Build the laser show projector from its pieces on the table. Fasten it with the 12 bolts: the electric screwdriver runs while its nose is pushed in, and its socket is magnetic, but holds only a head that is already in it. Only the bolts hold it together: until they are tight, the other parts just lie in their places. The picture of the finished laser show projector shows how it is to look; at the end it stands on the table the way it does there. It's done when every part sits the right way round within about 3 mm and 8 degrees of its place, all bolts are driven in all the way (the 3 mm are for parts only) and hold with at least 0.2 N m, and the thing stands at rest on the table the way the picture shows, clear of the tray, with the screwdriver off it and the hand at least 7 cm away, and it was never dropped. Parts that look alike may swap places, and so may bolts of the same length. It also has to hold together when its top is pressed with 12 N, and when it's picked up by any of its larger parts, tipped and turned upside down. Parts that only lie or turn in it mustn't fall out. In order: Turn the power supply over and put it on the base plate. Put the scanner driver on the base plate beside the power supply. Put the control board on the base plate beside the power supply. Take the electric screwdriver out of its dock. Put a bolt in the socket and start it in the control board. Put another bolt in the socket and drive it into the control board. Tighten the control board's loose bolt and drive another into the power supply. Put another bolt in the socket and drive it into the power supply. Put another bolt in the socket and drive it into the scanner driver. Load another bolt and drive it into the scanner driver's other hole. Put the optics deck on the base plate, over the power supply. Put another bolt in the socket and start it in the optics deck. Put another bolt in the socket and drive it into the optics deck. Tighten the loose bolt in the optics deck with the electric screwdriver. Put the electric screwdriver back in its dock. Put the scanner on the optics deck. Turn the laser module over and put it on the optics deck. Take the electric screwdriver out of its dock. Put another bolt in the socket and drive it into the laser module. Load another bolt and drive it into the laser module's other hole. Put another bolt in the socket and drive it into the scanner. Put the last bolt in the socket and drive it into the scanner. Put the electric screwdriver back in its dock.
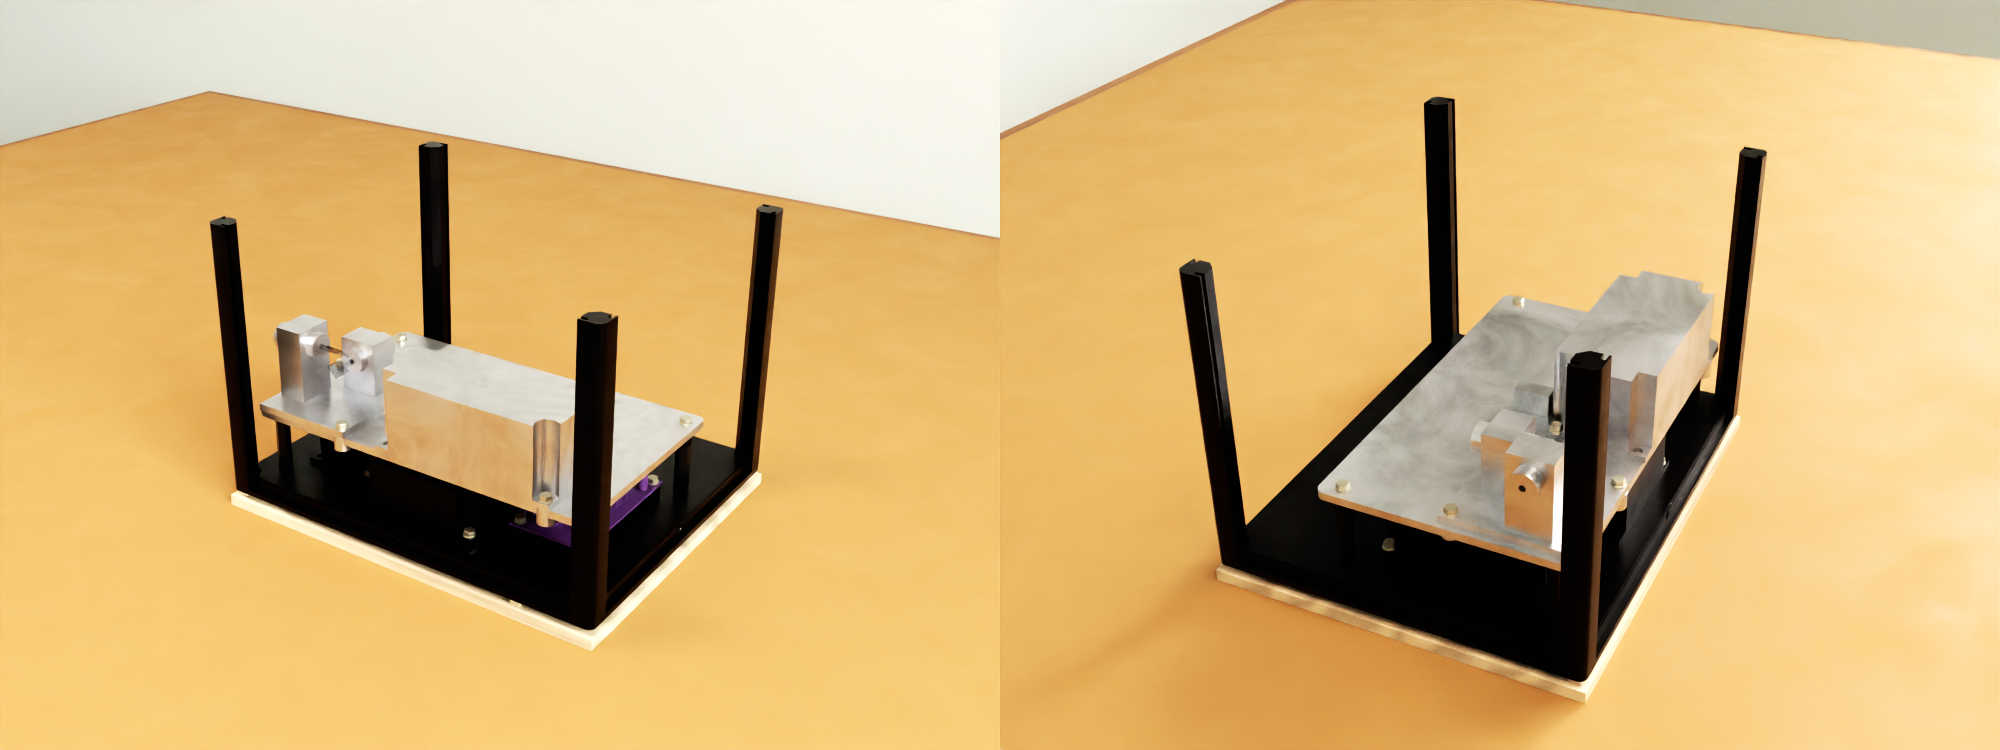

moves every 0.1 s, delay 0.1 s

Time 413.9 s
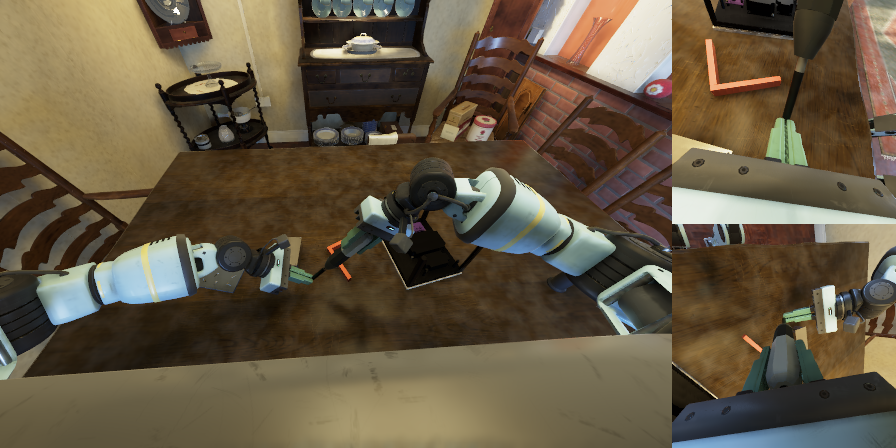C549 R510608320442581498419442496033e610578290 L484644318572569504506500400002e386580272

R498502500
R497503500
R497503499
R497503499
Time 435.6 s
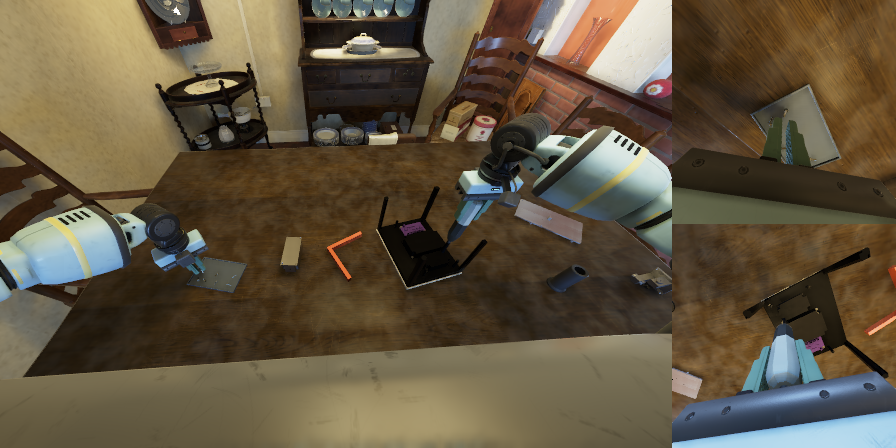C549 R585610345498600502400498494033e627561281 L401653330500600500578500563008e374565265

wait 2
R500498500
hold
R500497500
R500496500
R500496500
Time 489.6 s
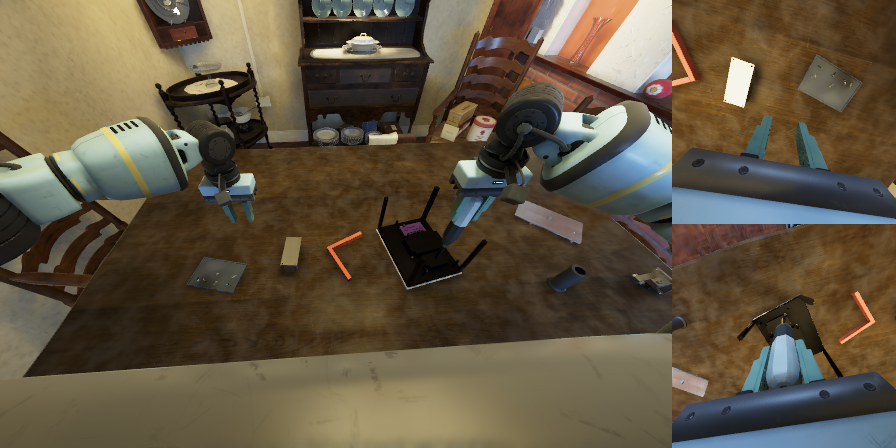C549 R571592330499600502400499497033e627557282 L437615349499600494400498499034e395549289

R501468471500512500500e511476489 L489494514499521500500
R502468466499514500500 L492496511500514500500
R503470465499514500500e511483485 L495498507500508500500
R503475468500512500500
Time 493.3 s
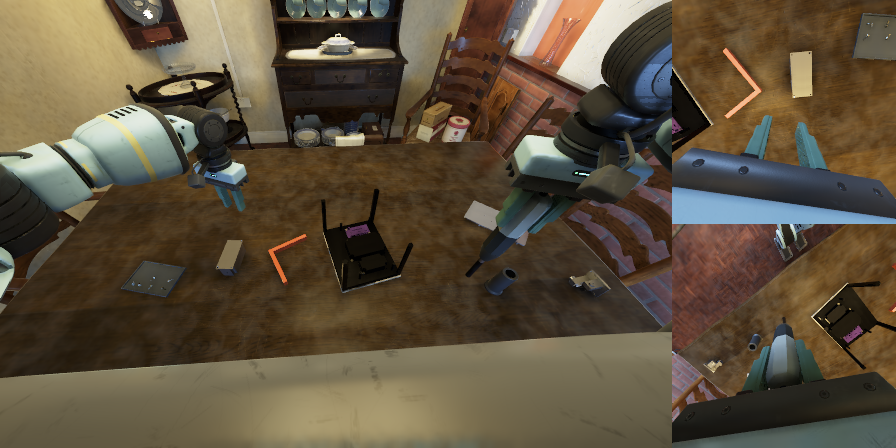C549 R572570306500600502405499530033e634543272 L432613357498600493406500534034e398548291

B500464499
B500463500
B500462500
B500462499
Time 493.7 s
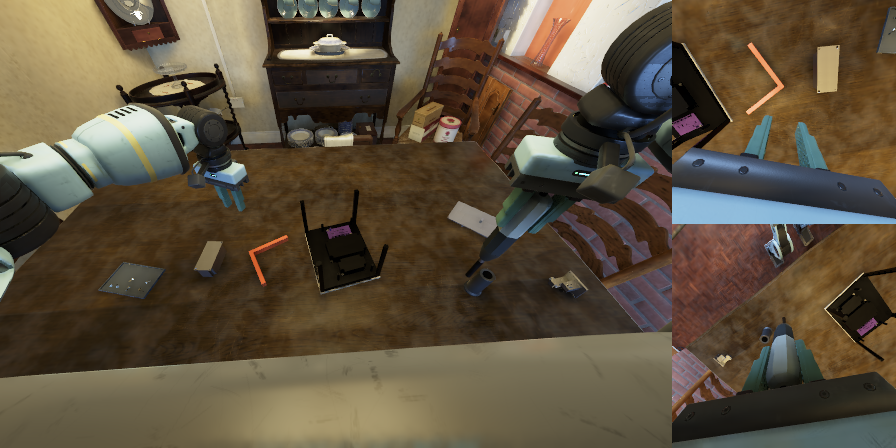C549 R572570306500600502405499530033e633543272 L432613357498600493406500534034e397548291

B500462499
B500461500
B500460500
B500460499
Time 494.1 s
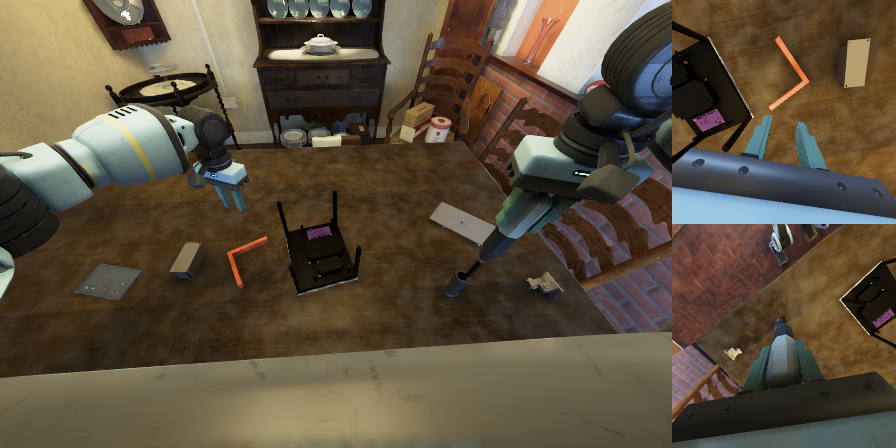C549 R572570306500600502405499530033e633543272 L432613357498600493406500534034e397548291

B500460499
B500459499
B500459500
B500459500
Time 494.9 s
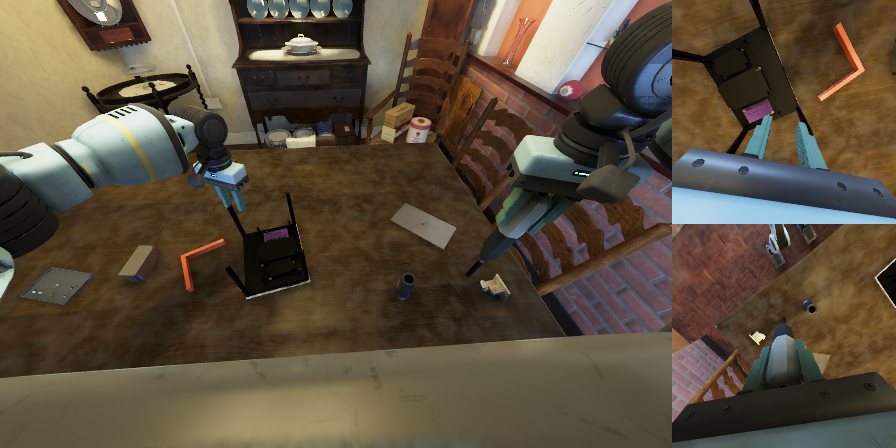C549 R572570306500600502405499530033e633543272 L432613357498600493406500534034e397548291

B500460499
B500460499
B500460499
B500461500
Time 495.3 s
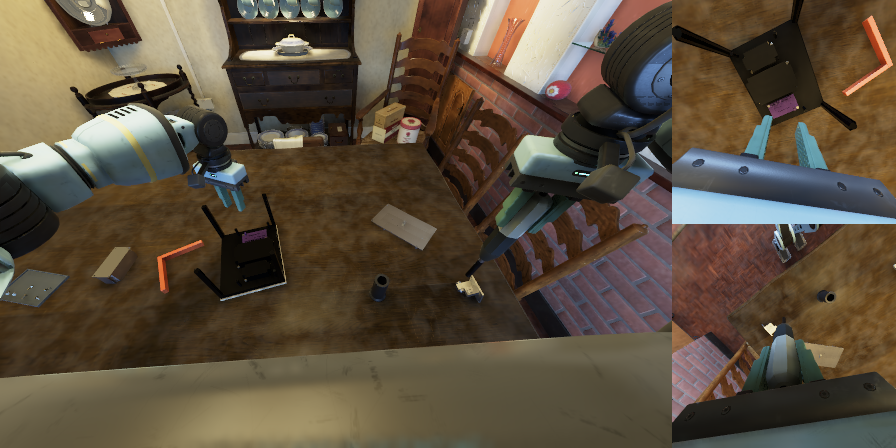C549 R572570306500600502405499530033e633543272 L432613357498600493406500534034e397548291

B500461500
B500462500
B500463499
B500464499
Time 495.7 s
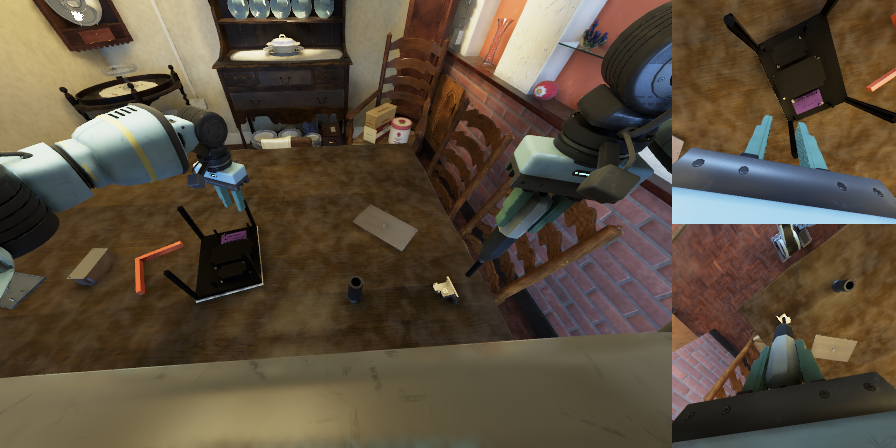C549 R572570306500600502405499530033e633543272 L432613357498600493406500534034e397548291

B500464499
B501465500
B501466500
B500467500
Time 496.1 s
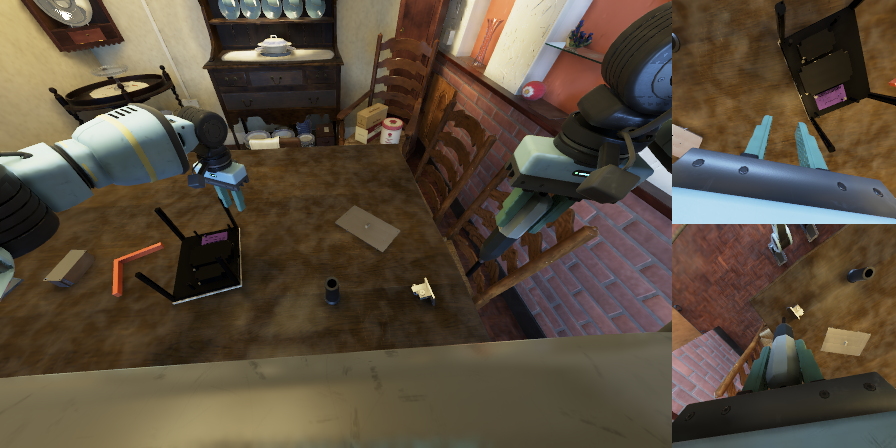C549 R572570306500600502405499530033e633543272 L432613357498600493406500534034e397548291

B499468499
B500469499
B500470499
B500471500
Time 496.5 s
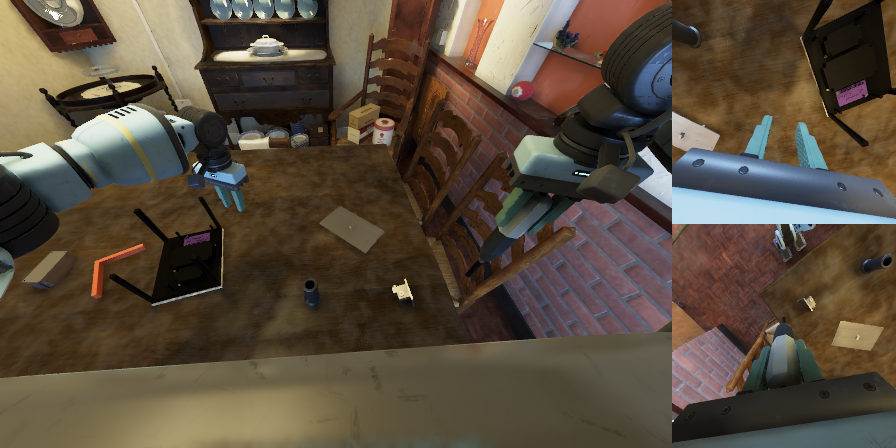C549 R572570306500600502405499530033e634543273 L432613357498600493406500534034e398548291

B500472500
B500474500
B500476500
B500477500
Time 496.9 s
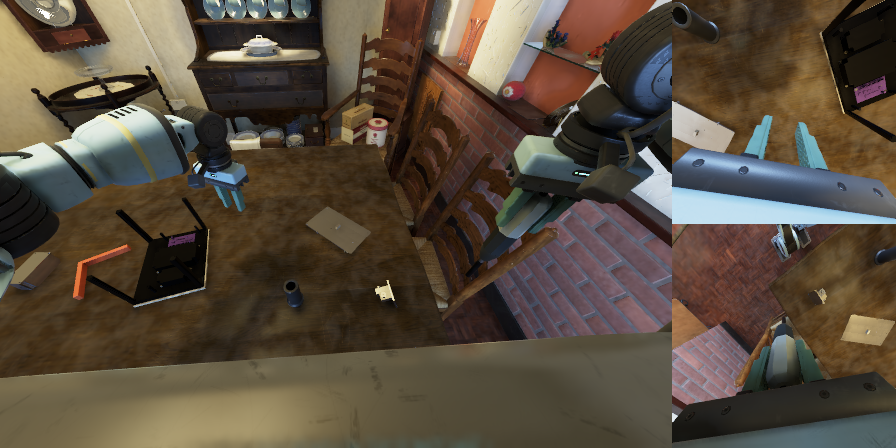C549 R572570306500600502405499530033e634543272 L432613357498600493406500534034e398548291

B500478499
B500480499
B500481500
B500483500
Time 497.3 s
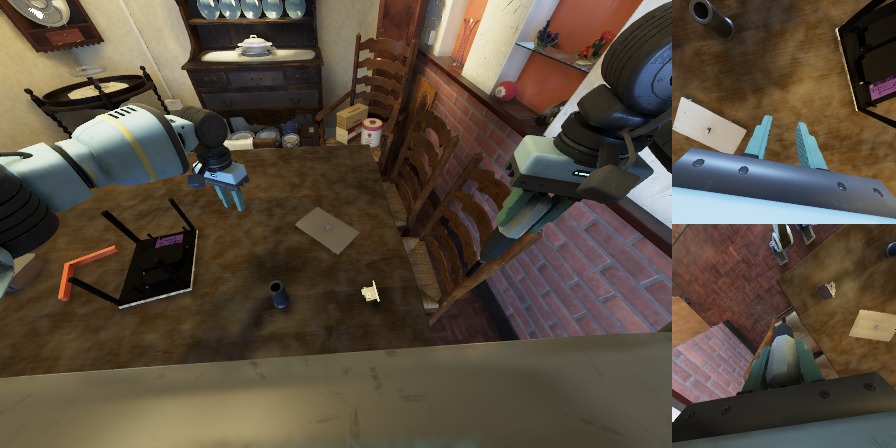C549 R572570306500600502405499530033e634543272 L431613357498600493406500534034e398548291

B500484500
B500486500
B500488500
B500489500
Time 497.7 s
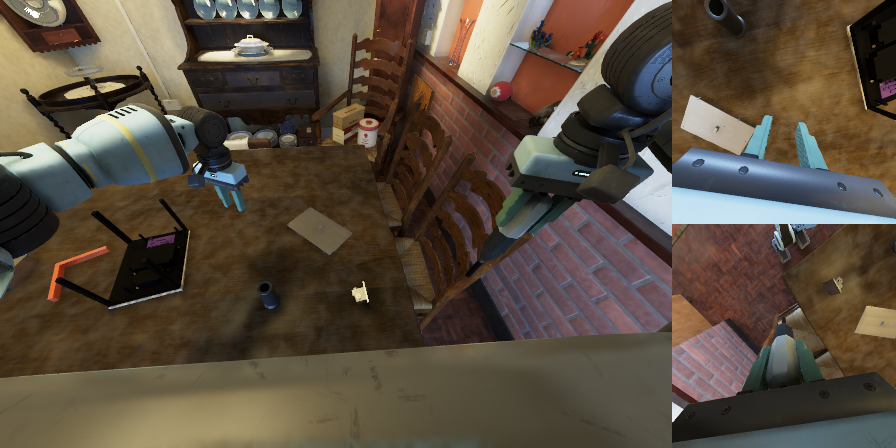C549 R572570306500600502405499530033e635543272 L432613357498600493406500534034e399548291

B500491500
B500493500
B500494499
B500496500
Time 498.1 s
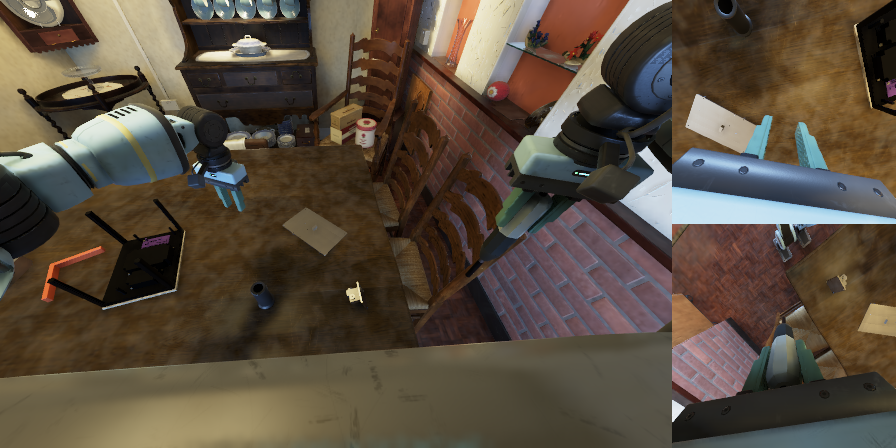C549 R572570306500600502405499530033e635543272 L432613357498600493406500534034e399548291

hold
B500499497
B500500486
B500500470
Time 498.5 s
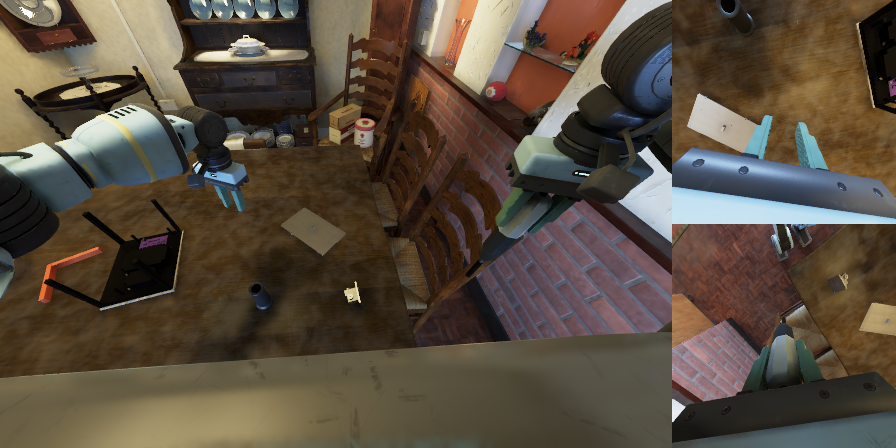C549 R572570306500600502405499530033e635543273 L432613357498600493406500534034e399548291

B500500455
B500500442
B500500435
B500500434
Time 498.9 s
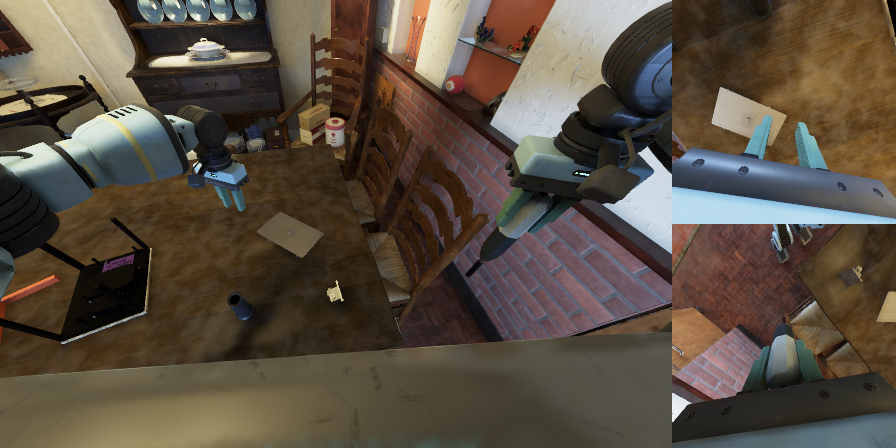C549 R572570306500600502405499530033e634543276 L432613357498600493406500534034e397548288

B500500438
R499499500499500500500 B500500447
B500500460
B500500476
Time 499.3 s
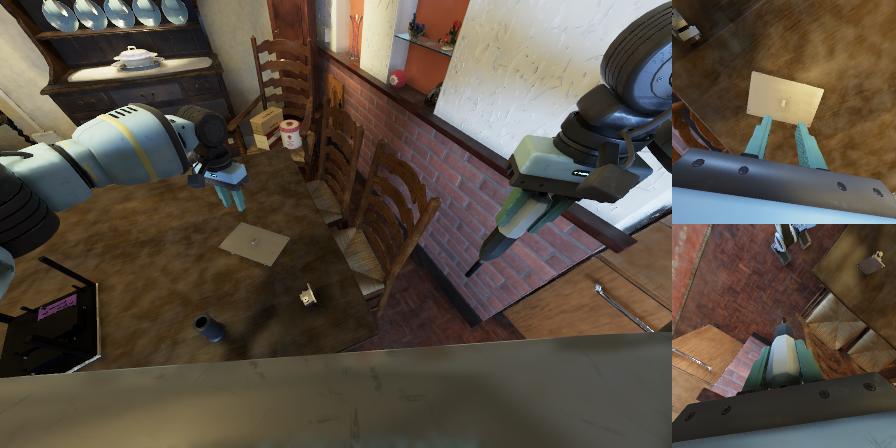C549 R572570306500600501405499530033e634543275 L432613357498600493406500534034e398548290

R500498500
hold
hold
hold
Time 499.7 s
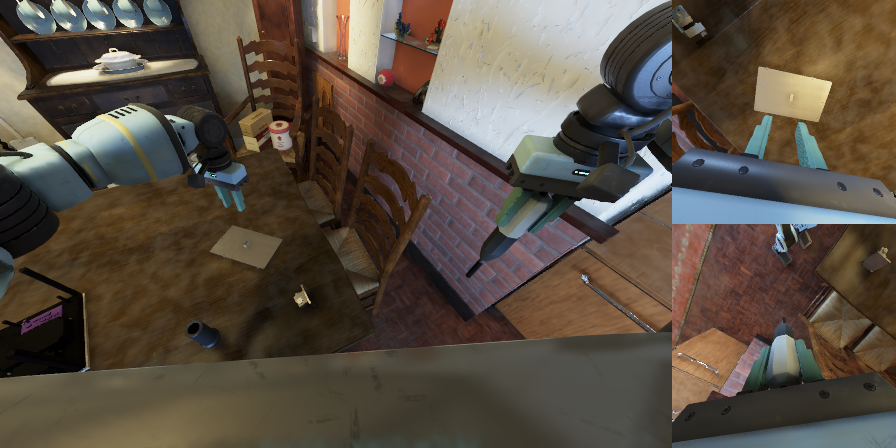C549 R572570306500600501405499530033e635543272 L432613357498600493406500534034e400548291

hold
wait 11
L500501500
L499505500
L498511500
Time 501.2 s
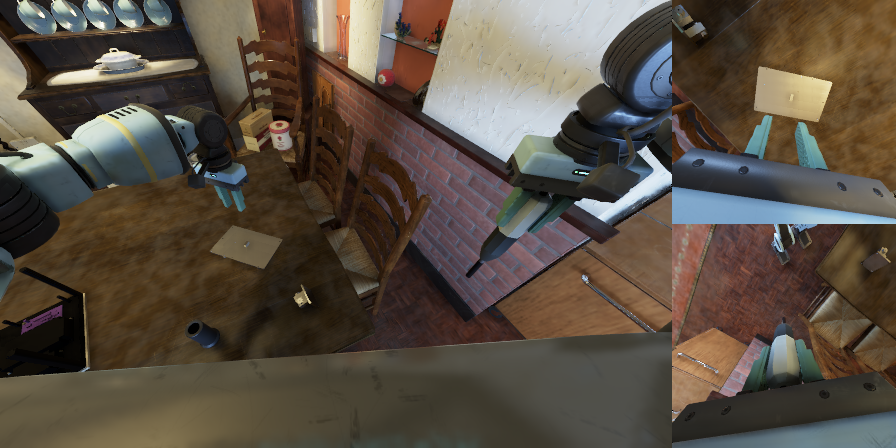C549 R572570306500600501405499530033e635543273 L432613357498600493406500534034e399548291

L496519499
L495528499500499500500
L494536499
L494542500
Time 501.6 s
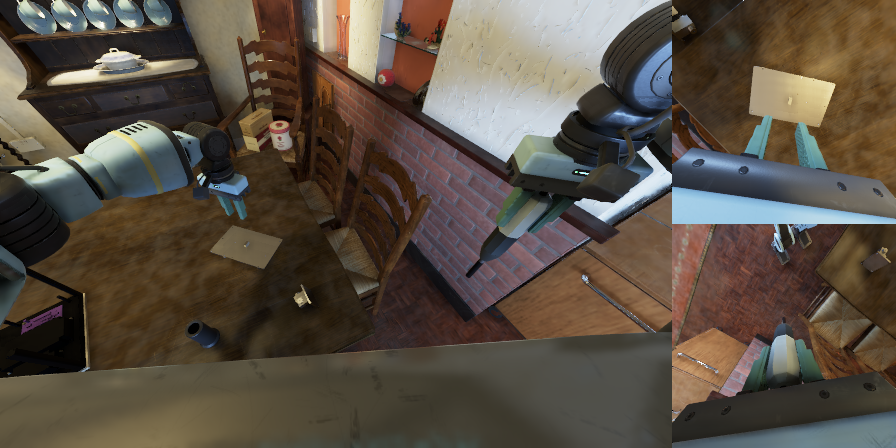C549 R572570306500600501405499530033e635543273 L430623357498600493406500533034e400553291

L493544501501499500500
L494541501e508518501
L495534500
L496525500
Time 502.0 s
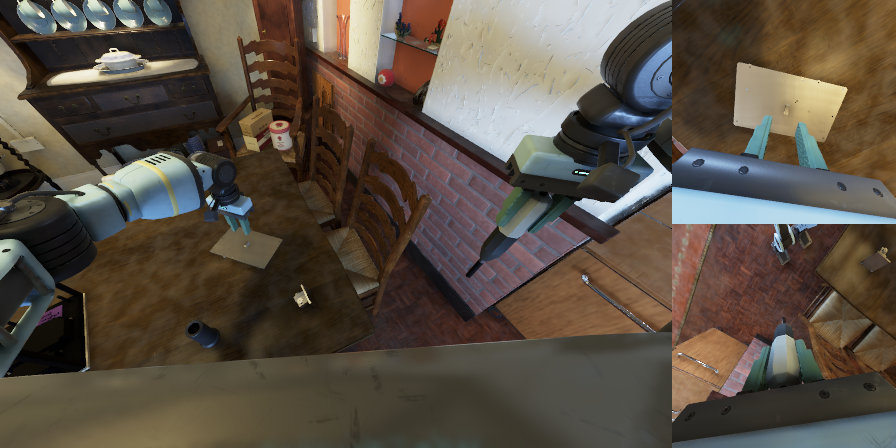C549 R572570306500600501405499530033e635543273 L427641357498600494405500532034e402562291

L497517499500499501500
L498510500
hold
L499501500
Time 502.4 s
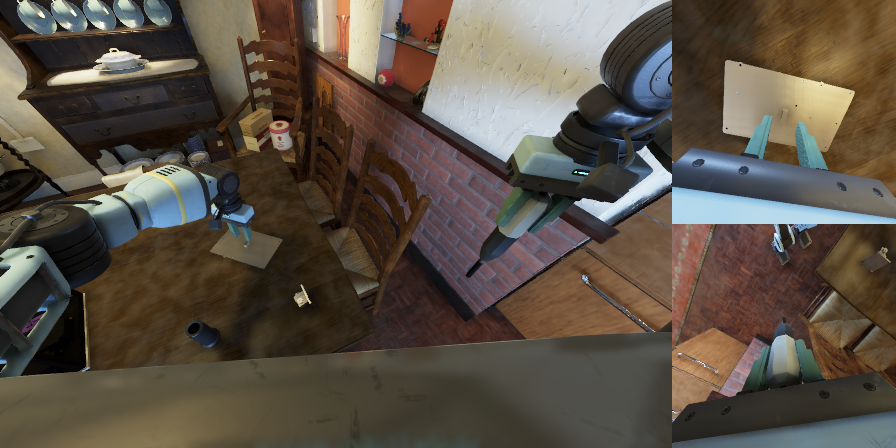C549 R572570306500600501405499530033e635543273 L426648357497600494405499531034e405566291

hold
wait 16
L500501500500500500489
L499504500
L499508500500500499487
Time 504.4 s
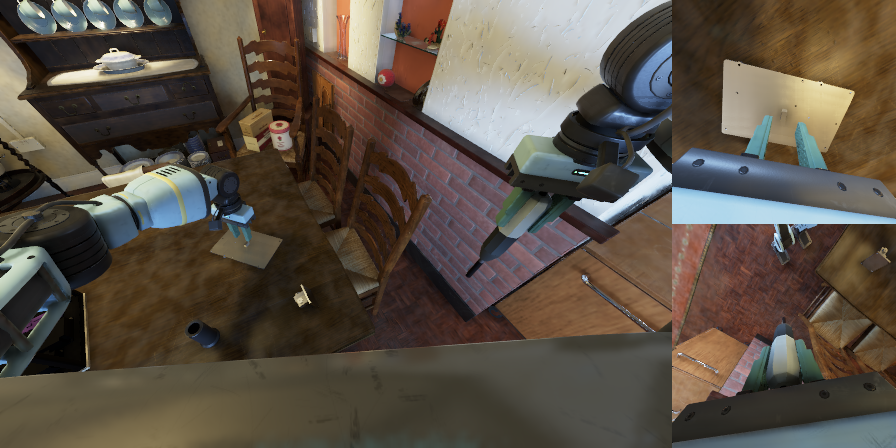C549 R572570306500600501405499530033e635543273 L426648357497600494405499531026e405566291

L500514500
L501518500
L501518499
L500515499
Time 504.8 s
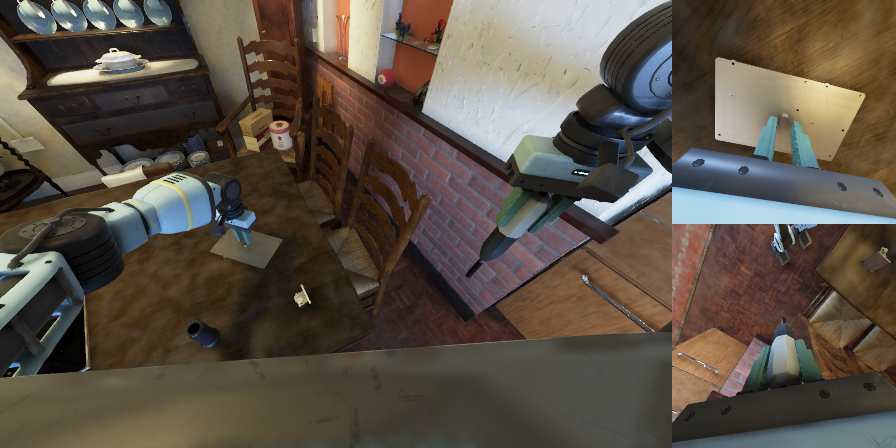C549 R572570306500600501405499530033e635543273 L426655357498600493405500531020e407570291

L499509499
L499505500
L499502501
hold
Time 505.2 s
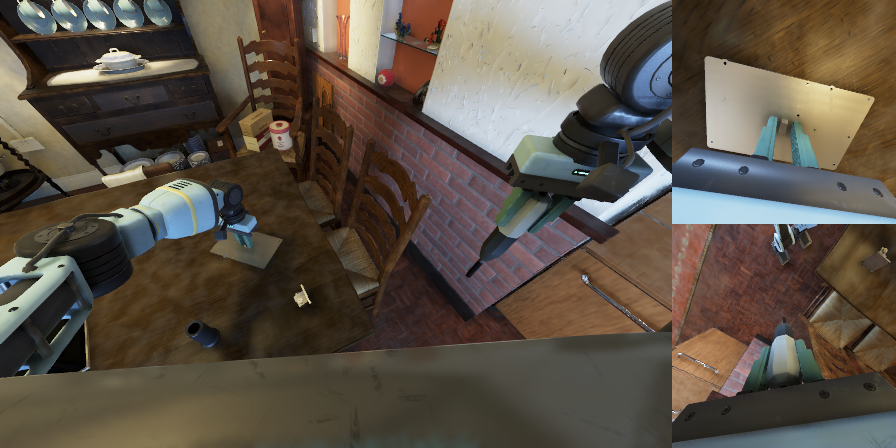C549 R572570306500600501405499530033e635543273 L426658357498600494405500531020e409573291

hold
L500500500500500500480
hold
hold
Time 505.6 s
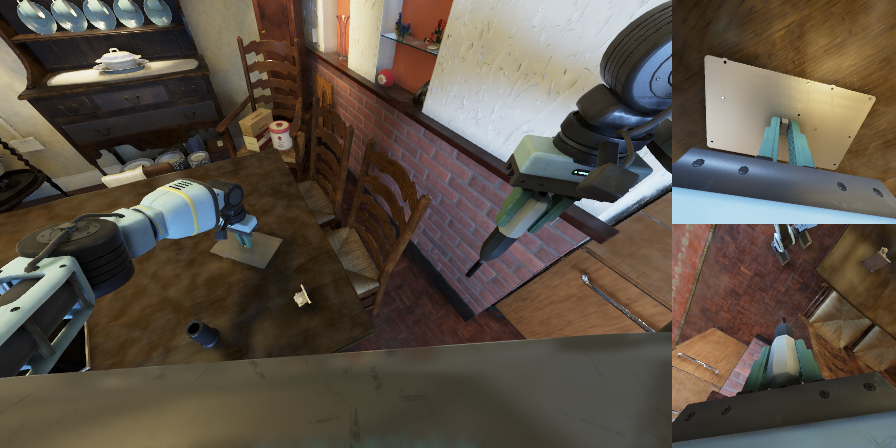C549 R572570306500600501405499530033e635543273 L426658357498600494405500531008e410573291

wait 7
L500498500
L501495499
L501490500
L500486501
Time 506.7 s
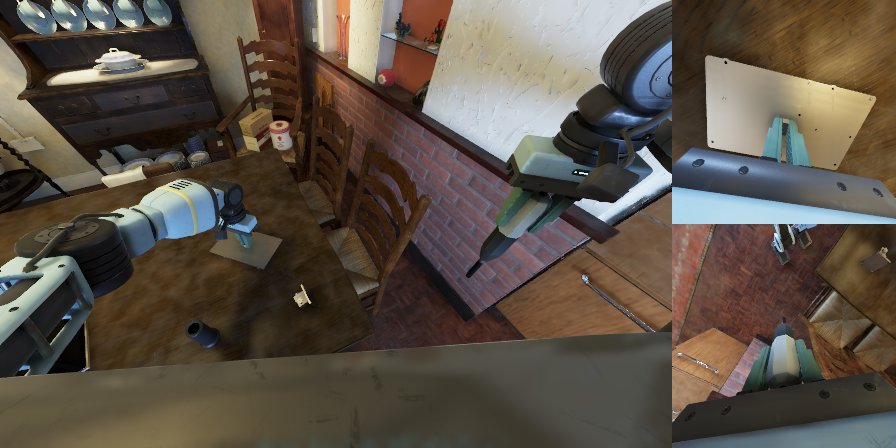C549 R572570306500600501405499530033e635543272 L426658357498600493405500531007e409572291

L500484501
L501485500
L500488499
L499493499
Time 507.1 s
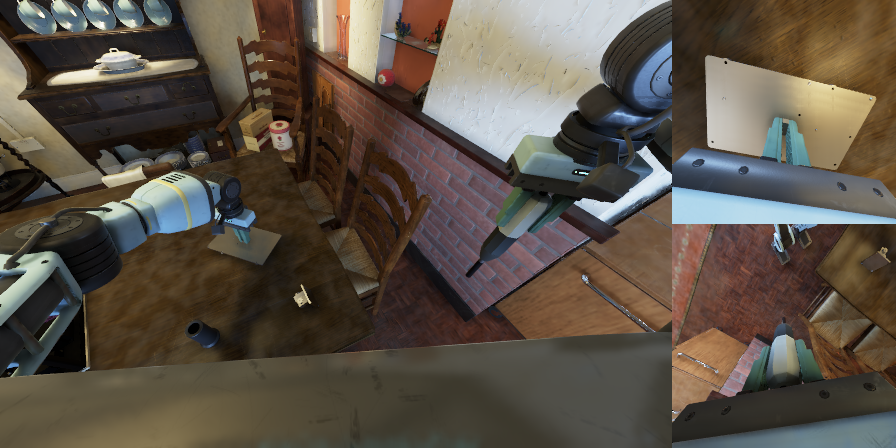C549 R572570306500600501405499530033e635543273 L426652357498600494405500531007e406569291

L500496499
L500498500e499496501
hold
hold
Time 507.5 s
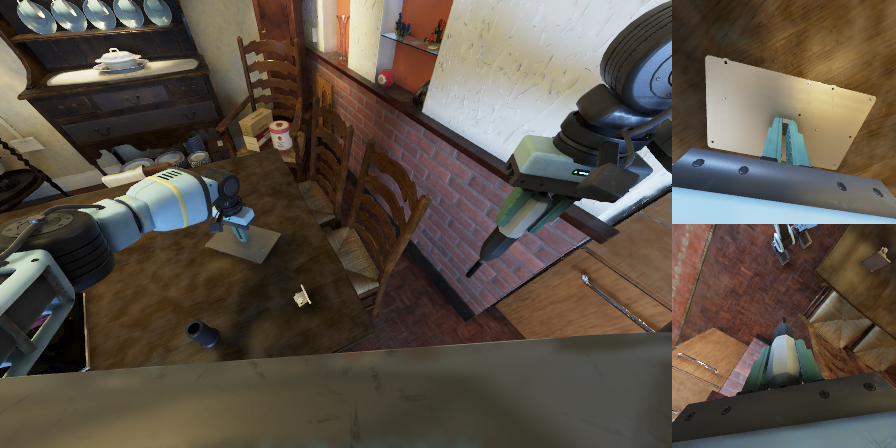C549 R572570306500600501405499530033e635543272 L426650357498600494405500531007e405568291

hold
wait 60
L500497499
L500494499
L498490499501497500500
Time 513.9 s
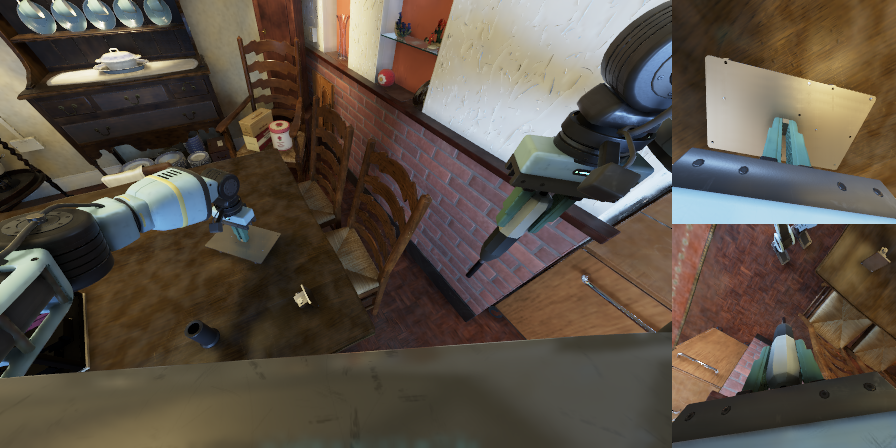C549 R572570306500600501405499530033e635543272 L426650357498600494405500531007e405567291

L496487499501493501500
L493483497500487501500
L491479495500481501500
L486476493501473501500
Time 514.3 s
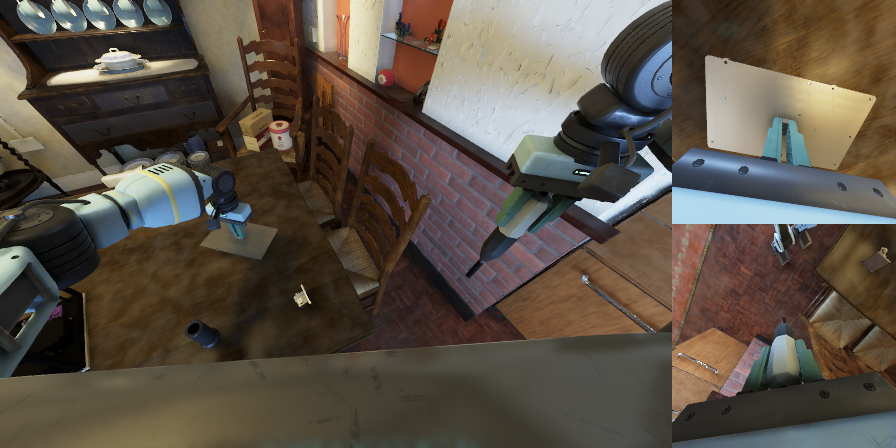C549 R572570306500600501405499530033e635543272 L424644356497600494402499521007e401564290

L483473492502466501500e476483489
L479471490502460501500
L476470488502456501500
L475470488502453501500e475483483
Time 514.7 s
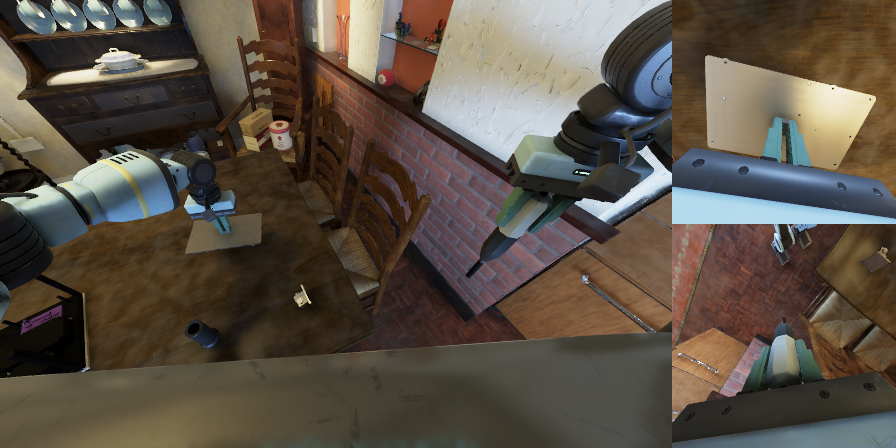C549 R572570306500600501405499530033e635543272 L417633352498600496404497472007e391558285

L476470489502452501500
L476471488501452501500
L475472488501452500500
L476474489502455500500e482487482
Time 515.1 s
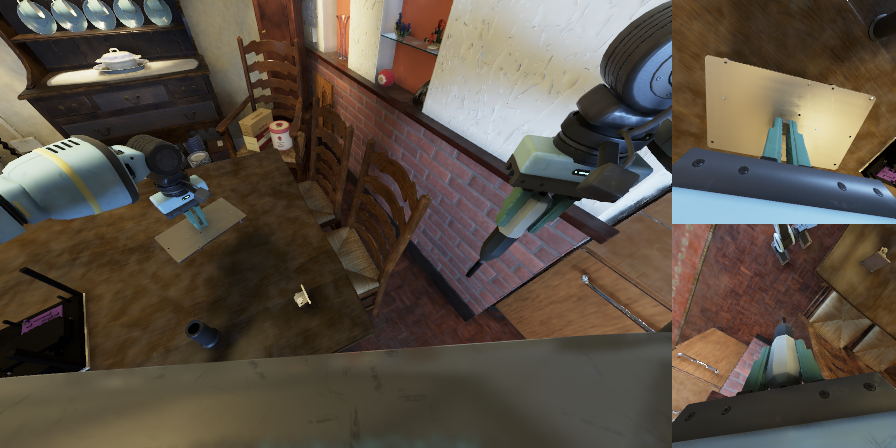C549 R572570306500600501405499530033e635543273 L406621347499600497446497416007e381552277

L478477490501459500500
L481480492501465500500
L485483494501472500500
L490487495501480500500
